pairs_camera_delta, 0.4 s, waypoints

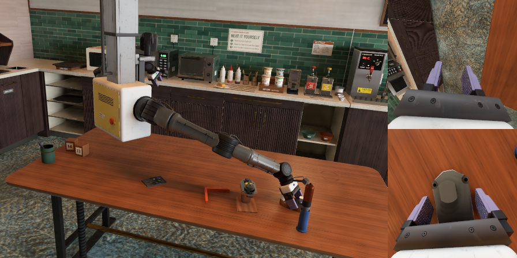R 503 359 1613, 42 91 -3, -57 24 -79, 89. L -258 -336 2348, 26 63 73, -48 75 -47, 43. Base. Camera 867, 6 -94 -33

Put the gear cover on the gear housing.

R: position x=+0 y=+0 z=-1 rotation rx=+0.1 ry=+0.1 rz=-0.1 grip=-51 | L: position x=+0 y=+0 z=+0 | base forward=+0 left=+0 turn_left=+0.0
